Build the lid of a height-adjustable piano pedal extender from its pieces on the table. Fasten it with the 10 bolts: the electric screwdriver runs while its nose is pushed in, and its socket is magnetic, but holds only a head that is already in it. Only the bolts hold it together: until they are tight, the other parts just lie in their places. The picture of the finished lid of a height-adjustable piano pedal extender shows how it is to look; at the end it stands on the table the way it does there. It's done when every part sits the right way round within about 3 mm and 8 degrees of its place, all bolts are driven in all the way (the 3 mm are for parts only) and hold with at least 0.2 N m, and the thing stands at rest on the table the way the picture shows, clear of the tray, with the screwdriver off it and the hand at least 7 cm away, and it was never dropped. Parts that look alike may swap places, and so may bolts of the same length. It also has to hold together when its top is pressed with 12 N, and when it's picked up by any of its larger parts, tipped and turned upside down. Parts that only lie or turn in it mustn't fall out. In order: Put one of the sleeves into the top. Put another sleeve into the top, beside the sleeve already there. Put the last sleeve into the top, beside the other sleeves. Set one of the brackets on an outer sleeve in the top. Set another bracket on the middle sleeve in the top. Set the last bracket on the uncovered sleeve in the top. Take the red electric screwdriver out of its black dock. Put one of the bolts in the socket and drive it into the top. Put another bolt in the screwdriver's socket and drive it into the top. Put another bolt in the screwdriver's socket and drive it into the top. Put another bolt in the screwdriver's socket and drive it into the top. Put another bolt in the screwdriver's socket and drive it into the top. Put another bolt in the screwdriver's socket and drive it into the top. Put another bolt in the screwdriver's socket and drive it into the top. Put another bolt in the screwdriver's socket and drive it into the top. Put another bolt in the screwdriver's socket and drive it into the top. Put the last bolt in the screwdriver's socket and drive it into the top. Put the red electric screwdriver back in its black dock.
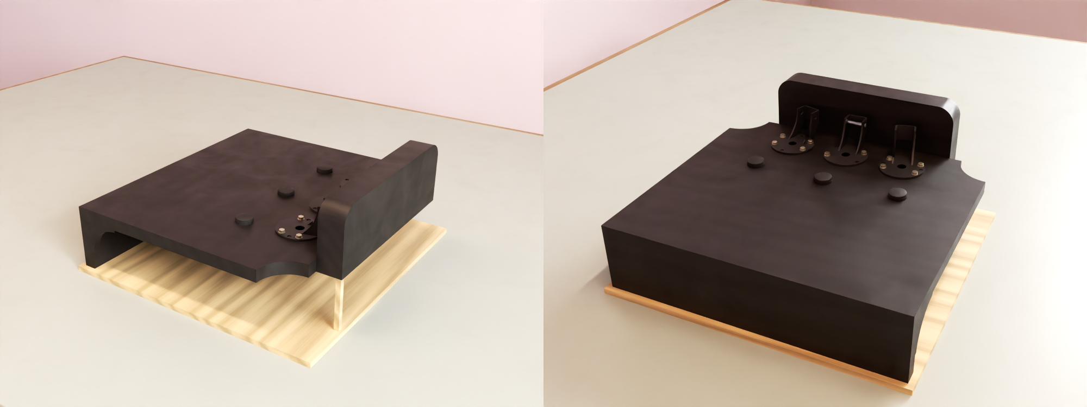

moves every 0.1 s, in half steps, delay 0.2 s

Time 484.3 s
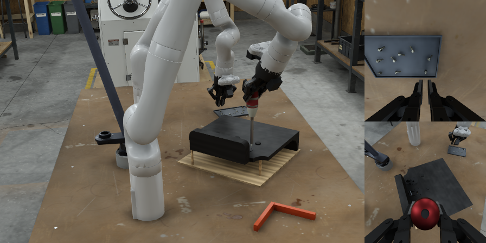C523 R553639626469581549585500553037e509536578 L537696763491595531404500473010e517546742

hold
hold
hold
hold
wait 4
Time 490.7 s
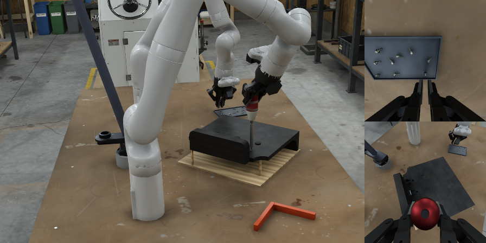C523 R553642626469581549585500553037e510537578 L537696763491595531404500473010e518547741

R500500500
R500500500
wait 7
R500502500
R500504500
R500506500
R500510500
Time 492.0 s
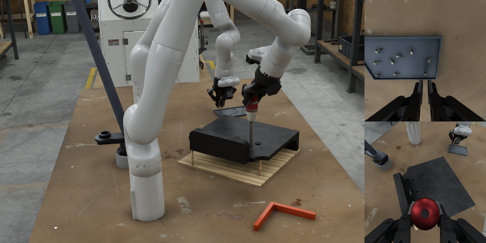C523 R553643626469581549585500553037e510537578 L537696763491595531404500473010e518547741

R502510501
R502510501
R500512500
hold
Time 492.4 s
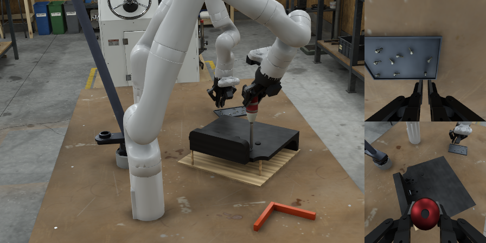C523 R553644626469582549585500553037e511537578 L537696763491595531404500473010e518547741

hold
R498510499
hold
hold
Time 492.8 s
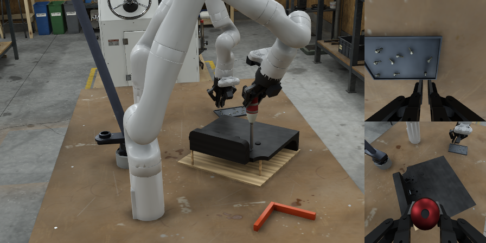C523 R553644626469582549585500553037e511537578 L537696763491595531404500473010e518547741

hold
hold
hold
hold
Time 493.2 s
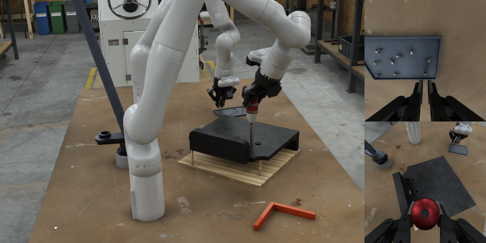C523 R553644626469581549585500553037e511537578 L537696763491595531404500473010e518547741

R498508499
hold
R499508497
hold
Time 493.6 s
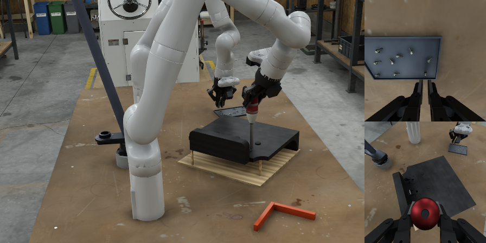C523 R553644626469581549585500553037e511537578 L537696763491595531404500473010e518547741

hold
hold
R500508500
hold
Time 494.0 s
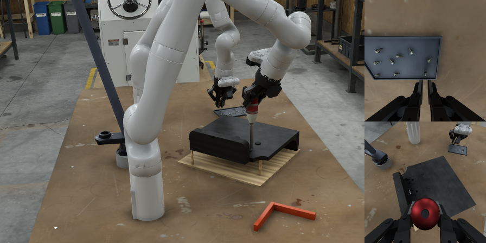C523 R553644626469581550585500553037e511537578 L537696763491595531404500473010e518547741

R500508500
hold
hold
R498510499
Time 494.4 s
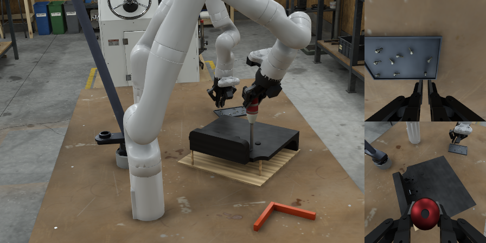C523 R553644626469581549585500553037e512537578 L537696763491595531404500473010e518547741

hold
R500510500
hold
hold
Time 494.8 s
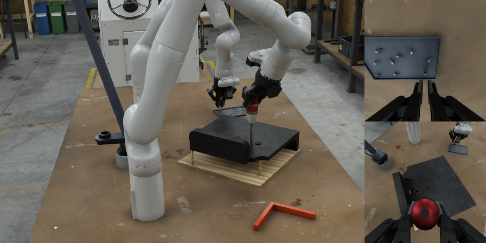C523 R553645626469581549585500553037e512537578 L537696763491595531404500473010e518547741

hold
hold
hold
hold
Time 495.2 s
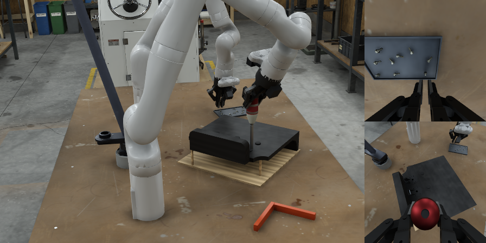C523 R553645626469581549585500553037e512537578 L537696763491595531404500473010e518547741

hold
hold
hold
hold
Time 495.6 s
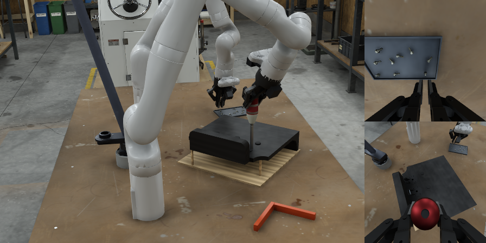C523 R553645626469581549585500553037e512537579 L537696763491595531404500473010e518547741

R498508499
hold
hold
R500508500
